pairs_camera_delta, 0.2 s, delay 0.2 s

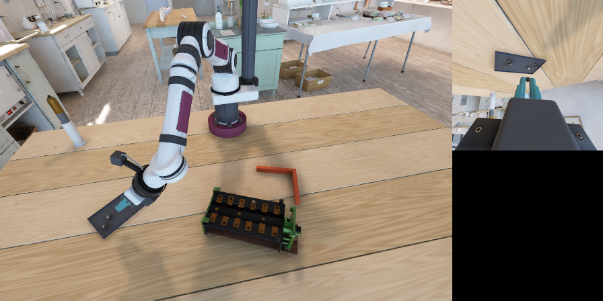R -272 142 541, -67 47 57, -33 50 -80, 8. Camera 539, -4 -75 -66

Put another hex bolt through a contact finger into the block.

position x=+70 y=-7 z=-52 rotation rx=-16.1 ry=+10.9 rz=-11.0 grip=-8
